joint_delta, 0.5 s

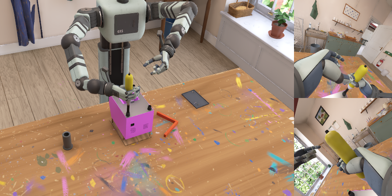R joints 97 32 39 55 -52 -17 34, 688 -134 332, 2 100 5, 100 -2 1, 0, tips 11 47 97, 17 37 102, 4 33 100, -10 37 101. L joints 116 16 63 71 7 -2 19, 676 -84 420, 10 -94 -34, -99 -11 1, 35, tips 13 -6 104, 13 -72 105, 5 -37 62, -8 -34 55. Torso joints 718. Base. Camera 1753 -579 1218, -71 32 -63, 37 93 7

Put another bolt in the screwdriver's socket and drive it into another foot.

R497500502498499500501501t505516490i498487493m500499499r500499500 L500500500499500500500499t500500500m500500500r500500499 B500500500
